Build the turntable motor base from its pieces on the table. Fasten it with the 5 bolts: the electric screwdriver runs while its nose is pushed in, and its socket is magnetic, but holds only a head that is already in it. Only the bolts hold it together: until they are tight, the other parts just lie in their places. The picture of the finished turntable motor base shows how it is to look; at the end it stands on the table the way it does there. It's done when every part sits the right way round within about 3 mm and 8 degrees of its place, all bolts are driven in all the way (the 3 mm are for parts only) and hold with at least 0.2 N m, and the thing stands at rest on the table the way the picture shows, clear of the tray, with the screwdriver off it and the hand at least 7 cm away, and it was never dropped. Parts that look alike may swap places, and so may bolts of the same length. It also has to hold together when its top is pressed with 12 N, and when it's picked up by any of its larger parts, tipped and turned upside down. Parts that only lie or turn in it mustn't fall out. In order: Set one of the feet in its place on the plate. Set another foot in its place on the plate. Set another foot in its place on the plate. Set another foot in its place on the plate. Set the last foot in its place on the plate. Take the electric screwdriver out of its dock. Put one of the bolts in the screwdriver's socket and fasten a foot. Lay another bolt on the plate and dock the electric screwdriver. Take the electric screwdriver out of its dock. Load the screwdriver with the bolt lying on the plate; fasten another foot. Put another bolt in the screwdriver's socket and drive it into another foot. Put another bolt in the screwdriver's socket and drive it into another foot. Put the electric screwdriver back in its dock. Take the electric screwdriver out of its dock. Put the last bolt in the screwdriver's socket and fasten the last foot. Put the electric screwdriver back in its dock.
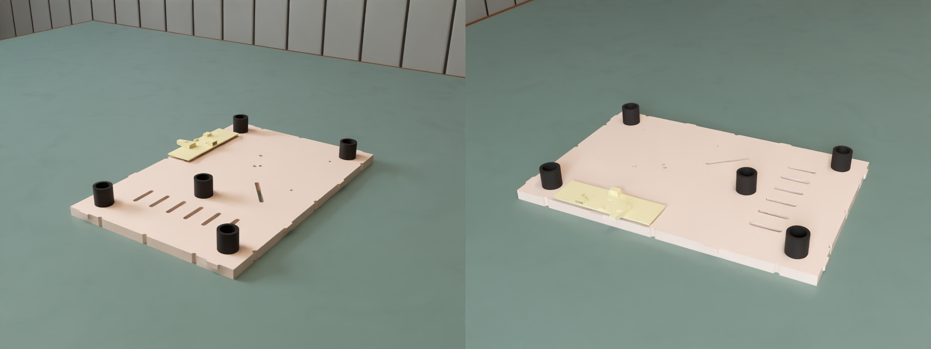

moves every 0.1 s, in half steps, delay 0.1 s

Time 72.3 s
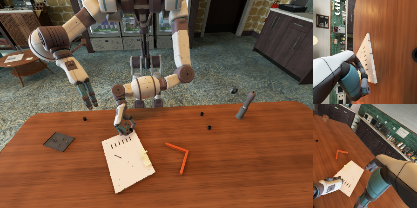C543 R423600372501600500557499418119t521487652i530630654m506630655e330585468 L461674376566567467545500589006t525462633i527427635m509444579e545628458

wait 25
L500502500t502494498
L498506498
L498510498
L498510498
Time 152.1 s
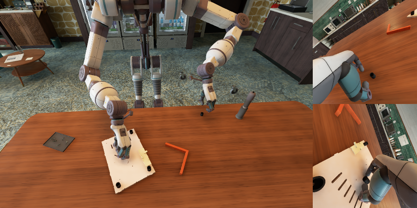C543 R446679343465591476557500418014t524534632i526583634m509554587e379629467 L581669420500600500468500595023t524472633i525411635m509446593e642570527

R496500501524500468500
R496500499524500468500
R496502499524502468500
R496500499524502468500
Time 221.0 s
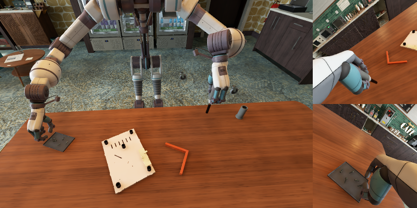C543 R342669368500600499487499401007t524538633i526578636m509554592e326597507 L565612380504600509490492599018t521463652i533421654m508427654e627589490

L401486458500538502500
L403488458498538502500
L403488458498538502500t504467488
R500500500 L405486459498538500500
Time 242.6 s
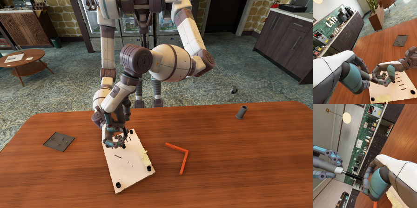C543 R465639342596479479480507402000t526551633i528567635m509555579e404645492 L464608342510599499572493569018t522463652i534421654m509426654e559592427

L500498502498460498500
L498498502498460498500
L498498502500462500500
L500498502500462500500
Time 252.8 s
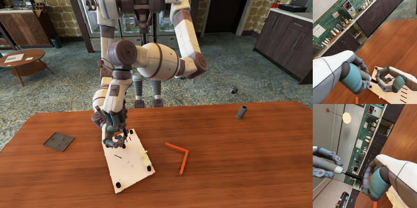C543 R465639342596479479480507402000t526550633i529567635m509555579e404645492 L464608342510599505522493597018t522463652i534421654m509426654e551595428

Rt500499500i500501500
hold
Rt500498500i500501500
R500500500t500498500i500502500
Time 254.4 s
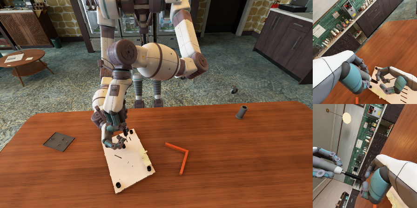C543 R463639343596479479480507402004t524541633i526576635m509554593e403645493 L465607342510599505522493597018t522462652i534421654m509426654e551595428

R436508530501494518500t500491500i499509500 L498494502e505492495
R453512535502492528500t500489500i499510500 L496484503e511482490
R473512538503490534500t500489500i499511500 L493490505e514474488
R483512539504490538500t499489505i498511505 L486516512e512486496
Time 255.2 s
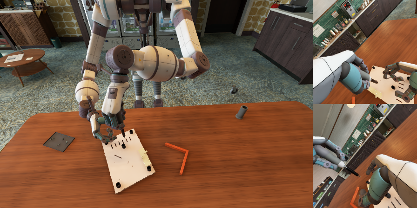C543 R449645357597520489487506401042t521515648i522600649m509554593e361630498 L459617347510599505522493597018t522462652i534421654m509426654e551598429

R485514539504488538500t502491504i500511504 L471586524
R485514539504490538500t502493501 L484576516
R487514538504490538500t500495500i500504500 L493562509
R489514538504488538500 L498542502500500502500
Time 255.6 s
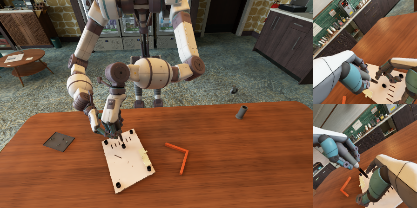C543 R446649364591542496492506400057t523506653i521612655m509554593e350622496 L454633351510599505522493597018t522463652i534421654m509426654e550603433

R489516536504488538500t498498500 L498524502t506468488
R489516538505490538500t499499500 L500508500
R487516538505490538500
R489516538504488538500
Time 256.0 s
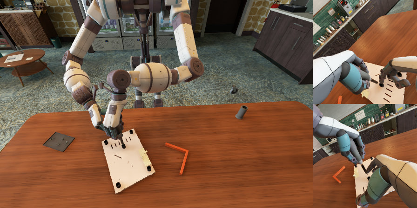C543 R444653372577564503498508400060t521503653i521613655m509554593e343616496 L454639351510599505522493597018t522463652i534421654m509426654e550606435

R489520538504488538500
R491528536505490536500
R492538529504492530500
R496552517503494520500
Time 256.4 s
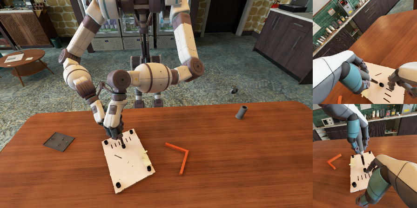C543 R441660381556582511503511401061t521503653i521613655m509554593e340613494 L454639351510599505522493597018t522463652i534421654m509426654e550606435

R499554506
R500544500
R500526500
R500510500
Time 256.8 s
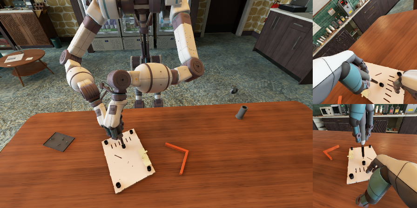C543 R440669382551585513504512401061t521503653i521613655m509554593e342615495 L454639351510599505522493597018t522463652i534421654m509426654e550606435

hold
hold
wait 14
Lt505468488
hold
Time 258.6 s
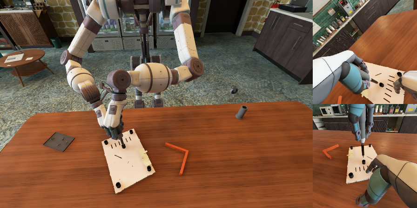C543 R440670382550585513504512401061t521503653i521613655m509554593e342615495 L454639351510599505522493597018t522463652i534421654m509426654e550606435

hold
hold
hold
hold
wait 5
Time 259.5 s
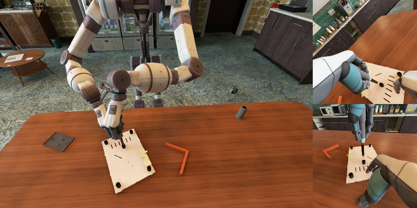C543 R440670382550585513504512401061t521503653i521613655m509554593e342615495 L454639351510599505522493597018t522463652i534421654m509426654e550606435

hold
hold
hold
hold
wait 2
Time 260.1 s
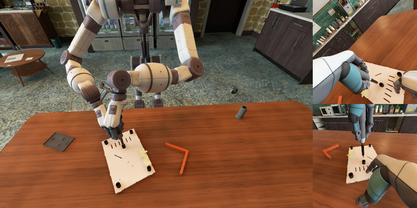C543 R440670382550585513504512401061t521503653i521613655m509554593e342615495 L454639351510599505522493597018t522463652i534421654m509426654e550606435

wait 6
L498500502
L499504504t506468488
L497508508
L497508508
L497506508
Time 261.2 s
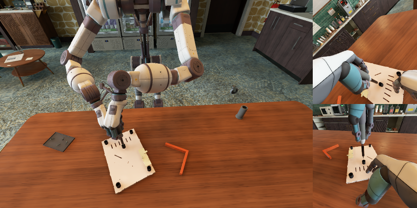C543 R440670382550585513504512401061t521503653i521613655m509554593e342615495 L453640352510599505522493597018t522463652i534421654m509426654e550607436

L497506507
L497508505
L497510505
L498510502
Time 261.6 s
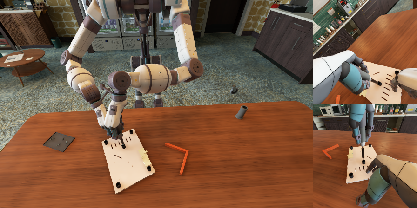C543 R440670382550585513504512401061t521503653i521613655m509554593e342615495 L453642353510599505522493597018t522463652i534421654m509426654e550608437

L500510500
L500508500e504500499
L500508500
L500508500
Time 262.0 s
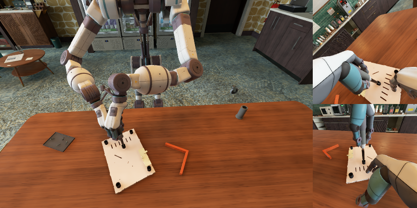C543 R440670382550585513504512401061t521503653i521613655m509554593e342615495 L453644353510599505522493597018t522463652i534421654m509426654e550609437

L500506500
L500504502
L500504502
hold
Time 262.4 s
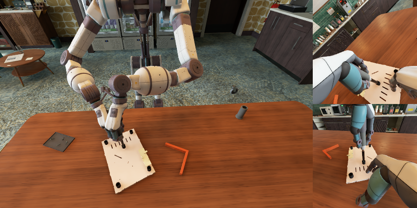C543 R440670382550585513504512401061t521503653i521613655m509554593e342615495 L453646353510599505522493597018t522463652i534421654m509426654e550609438

L500502500
L500502500
L500502500
L500500500
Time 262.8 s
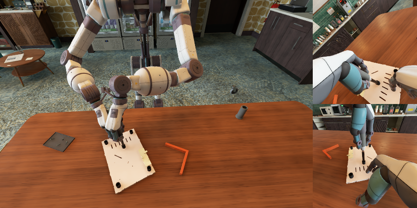C543 R440670382550585513504512401061t521503653i521613655m509554593e342615495 L453647353510599505522493597018t522463652i534421654m509426654e550610438

L500502500
L500504500
hold
L498502500498500500500
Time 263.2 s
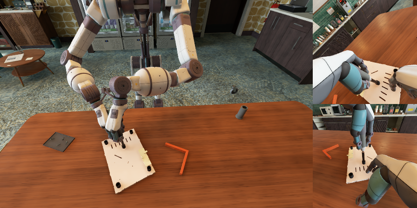C543 R440670382550585513504512401061t521503653i521613655m509554593e342615495 L453648353510599505522493597018t522463652i534421654m509426654e550610438

hold
L500504502
hold
L500502500
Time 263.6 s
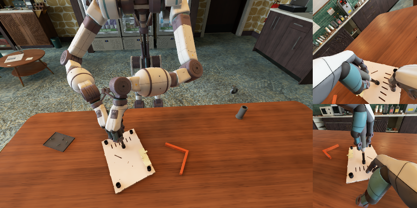C543 R440670382550585513504512401061t521503653i521613655m509554593e342615495 L453649353510599504522494597018t522463652i534421654m509426654e550610439

L500498500
hold
Lt505468488
hold
hold
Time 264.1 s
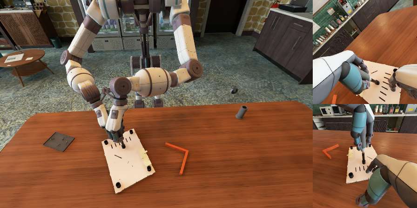C543 R440670382550585513504512401061t521503653i521613655m509554593e342615495 L453649353509599504522494597018t522463652i534421654m509426654e550610439

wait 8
Lt506468488
hold
hold
hold
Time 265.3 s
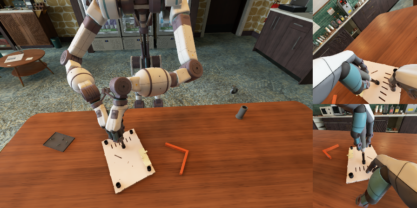C543 R440670382550585513504512401061t521503653i521613655m509554593e342615495 L453649353509599504522494597018t522463652i534421654m509426654e550610439

L500496500
L500492500
hold
L502494498
hold
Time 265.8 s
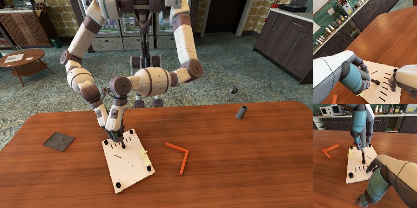C543 R440670382550585513504512401061t521503653i521613655m509554593e342615495 L453648353509599504522494597018t522463652i534421654m509426654e550610439

hold
L500500500
L500502500
hold
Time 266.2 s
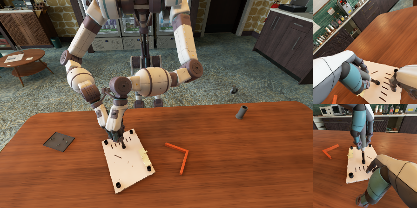C543 R440670382550585513504512401061t521503653i521613655m509554593e342615495 L453648353509599504522494597018t522463652i534421654m509426654e550610438

L500502500
hold
L500502502
hold
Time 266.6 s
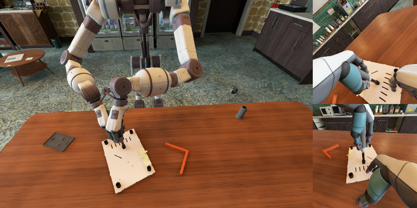C543 R440670382550585513504512401061t521503653i521613655m509554593e342615495 L453649353509599504522494597018t522463652i534421654m509426654e550610439

L500500500
hold
hold
hold
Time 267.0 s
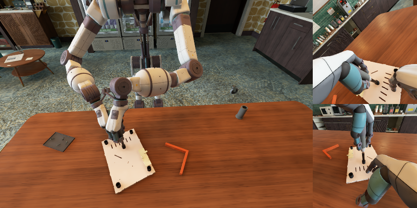C543 R440670382550585513504512401061t521503653i521613655m509554593e342615495 L453649353509599504522494597018t522463652i534421654m509426654e550610439

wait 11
L500502500
L500506500
L500512502
L500514502
L500512500
hold
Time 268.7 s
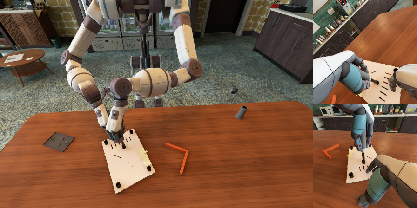C543 R440670383550585513504512401061t521503653i521613655m509554593e342615495 L453650353509599504522494597018t522463652i534421654m509427654e550611439

hold
hold
hold
L500508500
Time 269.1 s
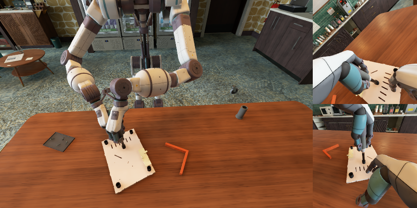C543 R440670383550585513504512401061t521503653i521613655m509554593e342615495 L453650353509599504522494597018t522463652i534421654m509427654e550611439

hold
hold
hold
L500508500
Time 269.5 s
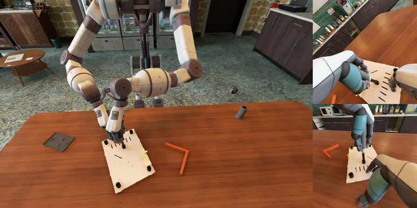C543 R440670383550585513504512401061t521503653i521613655m509554593e342615495 L453650353509599504522494597018t522463652i534421654m509427654e549611439

hold
hold
hold
L500508500
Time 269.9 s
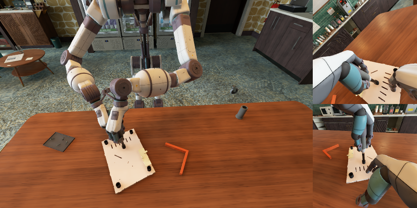C543 R440670383550585513504512401061t521503653i521613655m509554593e342615495 L453650353509599504522494597018t522463652i534421654m509427654e549611439

hold
Le449562552
L502508500
L501516504
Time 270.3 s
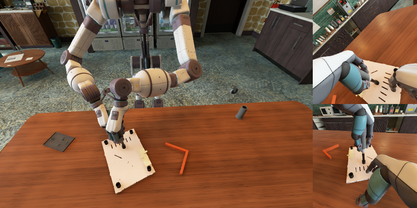C543 R440670382550585513504512401061t521503653i521613655m509554593e342615495 L453651353509599505522493597018t522463652i534421654m509427654e543619446

L502510498
L502518500
L502516500
L502516500
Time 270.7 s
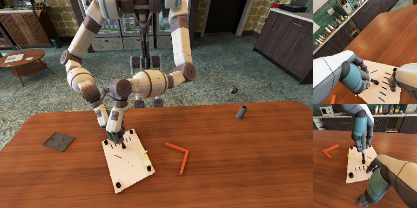C543 R440670383550585513504512401061t521503653i521613655m509554593e342615495 L453651353509599504522494597018t522463652i534421654m509427654e543619446

L500518500
hold
L502518500
hold
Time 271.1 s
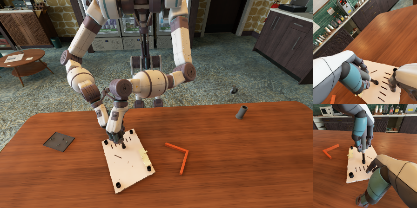C543 R440670383550585513504512401061t521503653i521613655m509554593e342615495 L453651353509599504522494597018t521462652i534421654m509427654e543619446

L502518500
hold
hold
hold
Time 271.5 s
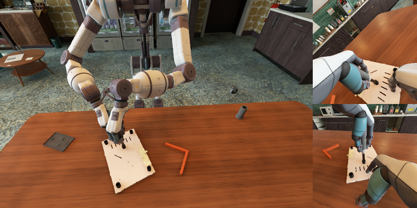C543 R440670383550585513504512401061t521503653i521613655m509554593e342615495 L453652353509599504522494597018t521462652i534421654m509427654e543619446

hold
L502518500
hold
hold
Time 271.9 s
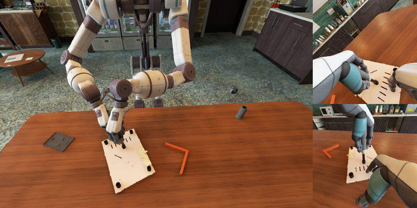C543 R440670383550585513504512401061t521503653i521613655m509554593e342615495 L453652353509599504522494597018t521463652i534421654m509427654e543619446

hold
hold
hold
Lt498468488m500502499
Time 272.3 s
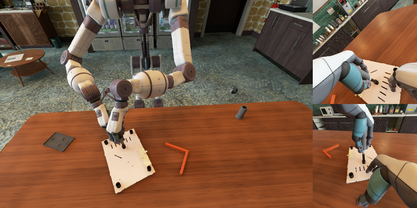C543 R440670383550585513504512401061t521503653i521613655m509554593e342615495 L453652353509599504521494598017t528463653i533420654m509430653e543619446

Lt496468488
L498516500m500504498
Le436556560
L500518500m500506498
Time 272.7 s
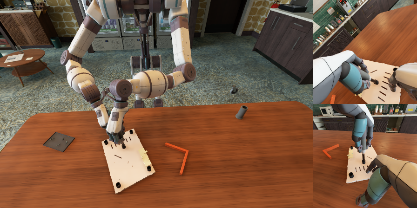C543 R440670383550585512504512401061t521503653i521613655m509554593e342615495 L453652353510599504522494597018t522463652i534421654m509427654e539622449

hold
Lt505467487i497517494m499513493
hold
L502518500
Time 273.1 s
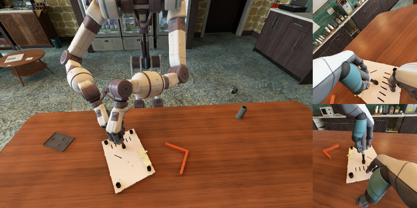C543 R440670383551585512504512401061t521503653i521613655m509554593e342615495 L453652353509599504522494597018t520463652i534422654m509427653e534625453

hold
hold
L502520500
hold
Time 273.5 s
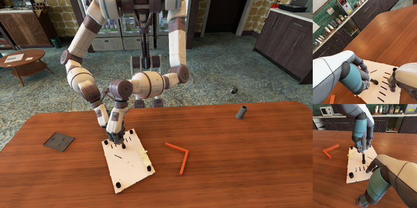C543 R440670383550585512504512401061t521503653i521613655m509554593e342615495 L453652353509599504522494597017t520462652i534421654m509427653e534625453

hold
hold
hold
hold
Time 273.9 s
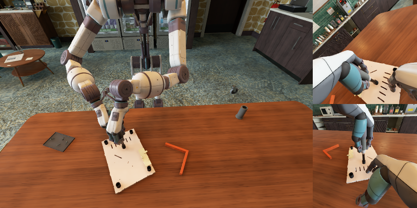C543 R440670383550585512504512401061t521503653i521613655m509554593e342615495 L453652353509600504522494597017t520462652i534422654m509427653e534625453

hold
hold
hold
hold
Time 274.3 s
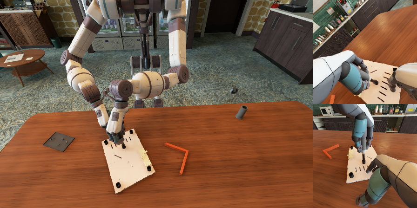C543 R440670383550585512504512401061t521503653i521613655m509554593e342615495 L453652353509600504522494597017t520462652i534422654m509427653e534625453

hold
hold
hold
hold
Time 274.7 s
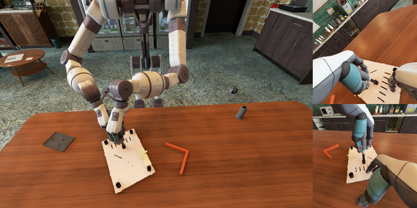C543 R440670383550585512504512401061t521503653i521613655m509554593e342615495 L453652353509600504522494597017t520462652i534422654m509427653e535625453

hold
hold
hold
hold
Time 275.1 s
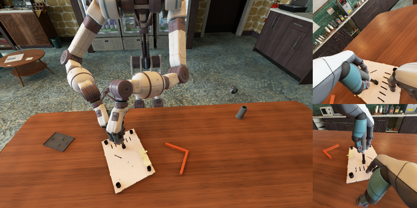C543 R440670383550585512504512401061t521503653i521613655m509554593e342615495 L453652353509600504522494597017t520462652i534422654m509427653e535625453

hold
hold
hold
hold
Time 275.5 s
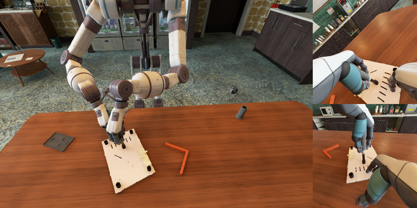C543 R440670383550585512504512401061t521503653i521613655m509554593e342615495 L453652353509600504522494597017t520462652i534422654m509427653e535625453

hold
hold
hold
hold
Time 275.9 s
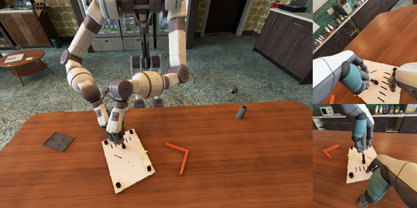C543 R440670383550585512504512401061t521503653i521613655m509554593e342615495 L453652353509600504522494597017t520462652i534422654m509427653e535625453

hold
hold
hold
hold
